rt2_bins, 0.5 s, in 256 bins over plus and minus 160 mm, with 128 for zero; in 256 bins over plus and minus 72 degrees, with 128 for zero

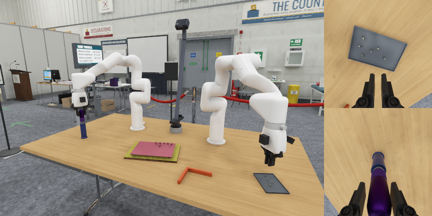R 409 -579 198, 0 0 -100, -96 27 0, 42. L 462 640 124, 0 0 -100, 76 65 0, 11. Camera 1371 569 547, -87 -44 -23, -45 89 -1

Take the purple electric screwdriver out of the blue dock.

0 128 128 128 128 128 128 255 128 128 128 128 128 128 225
